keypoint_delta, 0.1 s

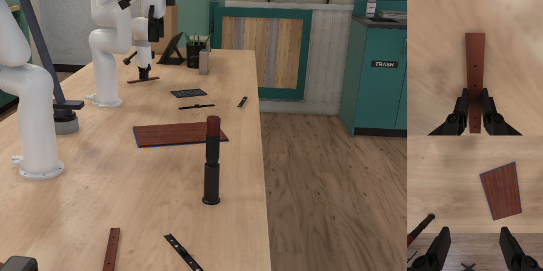R -135 211 1347, 0 100 0, 9 0 100, 72. L -285 552 2195, 0 100 0, -62 0 79, 20. Camera 593, 1 37 93, 100 -2 0

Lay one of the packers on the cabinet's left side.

R510537473502500527497499472 L507473495512499485487499516
